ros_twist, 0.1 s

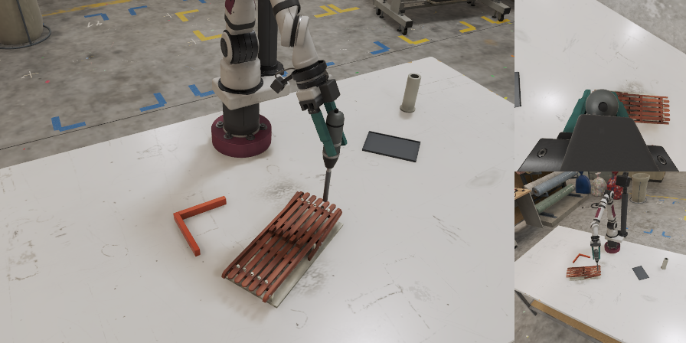R 393 33 227, 42 21 -88, 46 -89 1, 36. Camera 1057 -483 827, -69 35 -63, 45 89 0

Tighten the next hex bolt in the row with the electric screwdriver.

twist: {linear: {x: 0.004, y: 0.007, z: -0.002}, angular: {x: 0.00, y: 0.00, z: 0.00}}
gripper: {position: 0.026}
